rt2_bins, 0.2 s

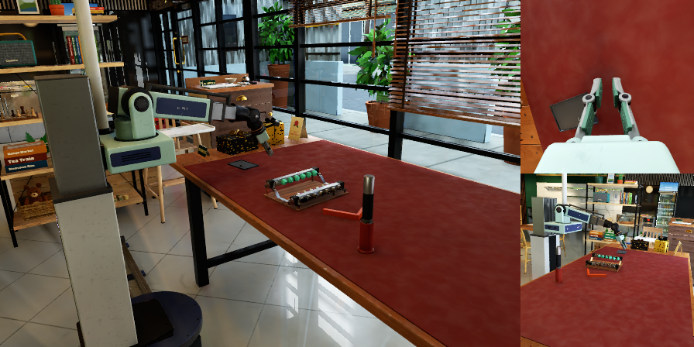R 691 117 94, 48 13 -87, -16 -96 -23, 17. Base. Camera -264 -1492 593, 46 83 -31, 87 -50 -4

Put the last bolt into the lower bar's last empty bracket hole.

0 111 155 126 113 105 139 210 128 128 128
